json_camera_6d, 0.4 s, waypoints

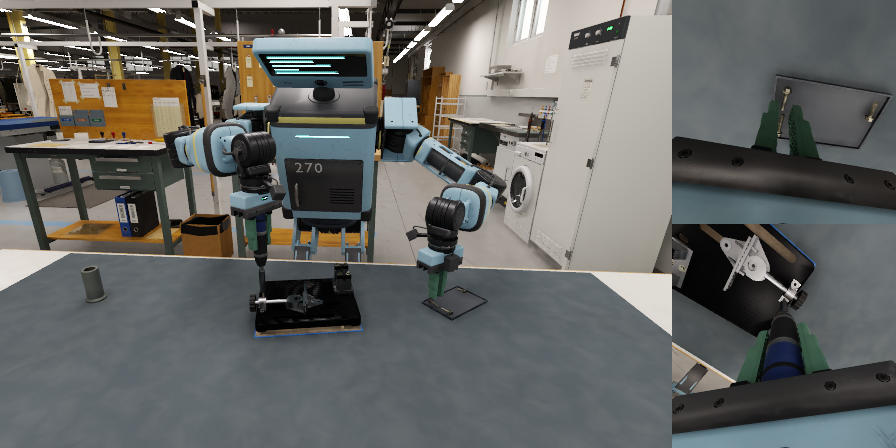R -173 40 834, -1 94 33, -56 27 -78, 31. L 253 172 925, -1 94 33, 85 -16 51, 13. Base. Camera 1271, 1 -94 -33
{"right": {"position": [-0.173, 0.040, 0.834], "rotation": [0.826, 0.197, -0.528, -0.563, 0.270, -0.781], "gripper": 0.031}, "left": {"position": [0.253, 0.172, 0.925], "rotation": [-0.531, -0.286, 0.798, 0.847, -0.164, 0.505], "gripper": 0.013}, "base": [0.000, 0.000, 0.000]}

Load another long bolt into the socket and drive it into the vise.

{"right": {"position": [-0.173, 0.044, 0.835], "rotation": [0.829, 0.195, -0.524, -0.559, 0.270, -0.784], "gripper": 0.000}, "left": {"position": [0.253, 0.171, 0.927], "rotation": [-0.531, -0.286, 0.798, 0.847, -0.164, 0.505], "gripper": 0.013}, "base": [0.000, 0.000, 0.000]}
